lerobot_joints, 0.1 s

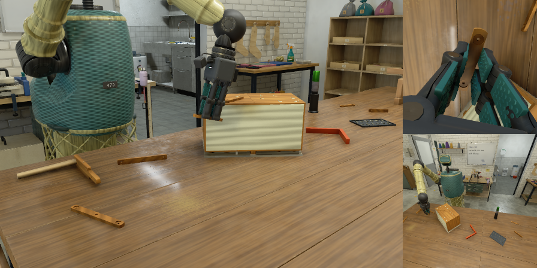R joints 134 -4 30 83 -31 -68 -31, 786 24 168, -7 -23 -97, -96 29 0, 15. Torso joints 505. Base. Camera 1514 -576 387, -75 59 -29, 62 79 -1
{"j1.pos": 134.1, "j2.pos": -4.1, "j3.pos": 30.3, "j4.pos": 82.9, "j5.pos": -31.4, "j6.pos": -68.2, "j7.pos": -31.1, "grip.pos": 14, "t1.pos": 505.3, "forward.pos": 0.0, "left.pos": 0.0, "turn_left.pos": 0.0}

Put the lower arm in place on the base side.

{"j1.pos": 135.7, "j2.pos": -6.4, "j3.pos": 33.2, "j4.pos": 83.1, "j5.pos": -35.0, "j6.pos": -70.1, "j7.pos": -39.1, "grip.pos": 0, "t1.pos": 505.2, "forward.pos": 0.0, "left.pos": 0.0, "turn_left.pos": 0.0}
